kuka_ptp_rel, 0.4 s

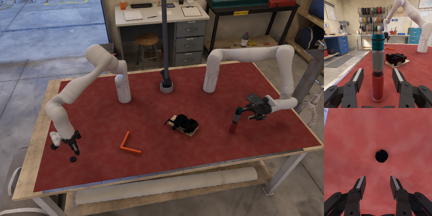R joints -10 49 39 84 -33 59 -6, 521 -618 89, 0 0 -100, -89 -45 0, 50. L joints -53 71 -12 84 -50 98 154, 482 410 144, 17 -98 0, -98 -17 0, 58. Camera 1264 -256 1093, -69 12 -71, 17 98 0

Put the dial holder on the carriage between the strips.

R: PTP_REL {A1 -2.95, A2 2.66, A3 1.22, A4 -4.87, A5 -1.65, A6 2.70, A7 -2.53}
